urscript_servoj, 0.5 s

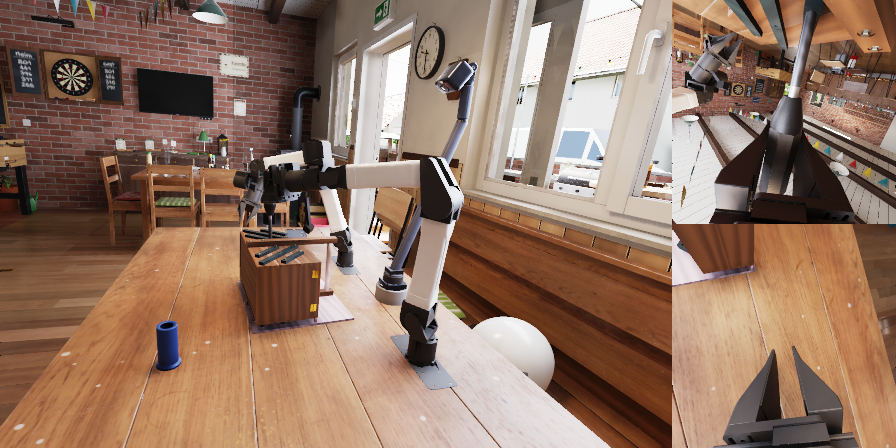R joints -30 21 84 69 56 61, 441 -371 153, 35 44 -83, 93 -7 36, 22. L joints 49 -4 103 2 92 2, 382 -62 297, 67 -72 -20, 73 69 -3, 34. Camera 474 923 483, -28 -93 -24, -96 27 7
servoj([-0.5180, 0.3627, 1.4647, 1.2060, 0.9808, 1.0714]) # right
rq_move(180) # right
servoj([0.8526, -0.0676, 1.7996, 0.0393, 1.6024, 0.0329]) # left
rq_move(139) # left

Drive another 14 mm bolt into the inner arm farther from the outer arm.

servoj([-0.7381, 0.3611, 1.5117, 1.2587, 1.1251, 1.1854]) # right
servoj([0.8525, -0.0676, 1.8027, 0.0366, 1.6023, 0.0331]) # left
rq_move(178) # left
